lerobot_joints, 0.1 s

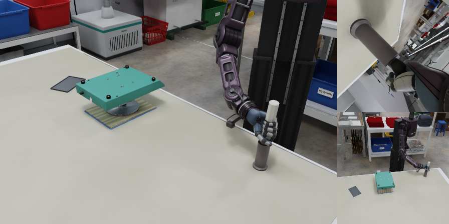R joints 13 16 -29 62 -47 29 -35, 544 -56 137, 99 14 -8, -15 97 -18, 0, tips 29 54 86, 17 32 56, 5 30 57, -7 27 53, -19 26 51. Torso joints 846. Base. Camera 1377 -132 705, -83 -22 -51, -26 96 1
{"j1.pos": 12.9, "j2.pos": 15.6, "j3.pos": -29.1, "j4.pos": 61.7, "j5.pos": -47.1, "j6.pos": 28.6, "j7.pos": -35.1, "grip.pos": 0, "thumb_x.pos": 29.1, "thumb_y.pos": 54.1, "thumb_z.pos": 86.0, "index_x.pos": 16.8, "index_y.pos": 31.8, "index_z.pos": 56.4, "middle_x.pos": 4.6, "middle_y.pos": 30.4, "middle_z.pos": 56.6, "ring_x.pos": -7.5, "ring_y.pos": 27.2, "ring_z.pos": 53.1, "little_x.pos": -18.5, "little_y.pos": 25.9, "little_z.pos": 51.3, "t1.pos": 846.3, "forward.pos": 0.0, "left.pos": 0.0, "turn_left.pos": 0.0}

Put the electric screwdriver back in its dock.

{"j1.pos": 13.2, "j2.pos": 15.1, "j3.pos": -28.7, "j4.pos": 60.3, "j5.pos": -47.0, "j6.pos": 29.4, "j7.pos": -35.8, "grip.pos": 0, "thumb_x.pos": 28.8, "thumb_y.pos": 56.2, "thumb_z.pos": 85.3, "index_x.pos": 17.3, "index_y.pos": 37.8, "index_z.pos": 47.4, "middle_x.pos": 3.8, "middle_y.pos": 40.2, "middle_z.pos": 50.5, "ring_x.pos": -9.7, "ring_y.pos": 38.0, "ring_z.pos": 45.9, "little_x.pos": -18.6, "little_y.pos": 35.1, "little_z.pos": 38.8, "t1.pos": 846.4, "forward.pos": 0.1, "left.pos": 0.0, "turn_left.pos": 0.0}
